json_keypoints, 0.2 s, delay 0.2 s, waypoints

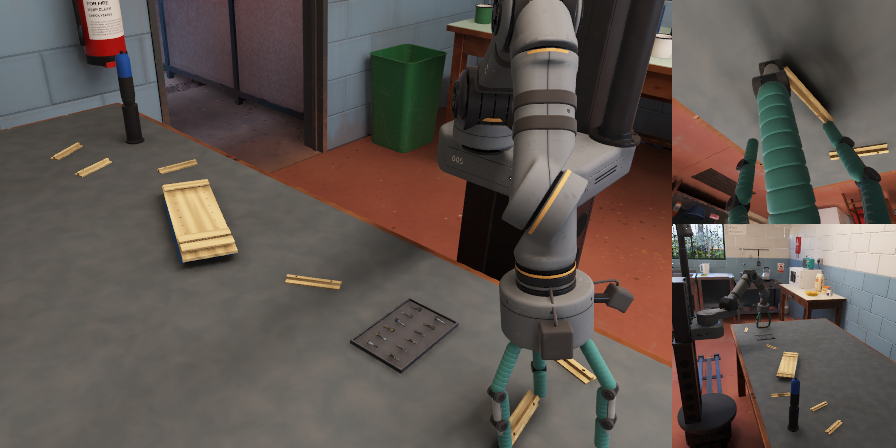R 508 375 26, -3 19 -98, 13 -97 -20, 110. Base. Camera 1084 572 612, -62 -61 -49, -71 71 1
{"arm": {"points": [511.0, 351.1, 143.7, 499.6, 437.7, 38.8, 516.2, 311.3, 13.2]}, "base": [0.0, 0.0, 0.000]}

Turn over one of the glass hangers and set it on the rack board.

{"arm": {"points": [508.8, 367.9, 140.7, 499.5, 439.6, 25.3, 516.3, 312.3, 16.7]}}
